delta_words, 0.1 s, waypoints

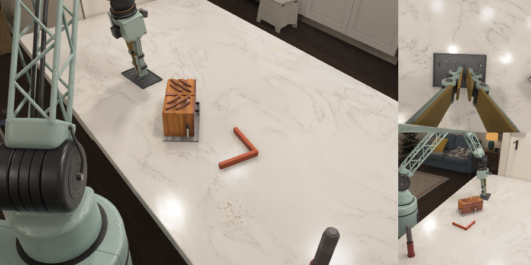R -227 776 1286, 13 99 10, 59 0 -81, 11. Base. Camera 822, 0 65 76, 100 0 0

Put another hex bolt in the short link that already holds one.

R down 4 tipaway 0 B500500500
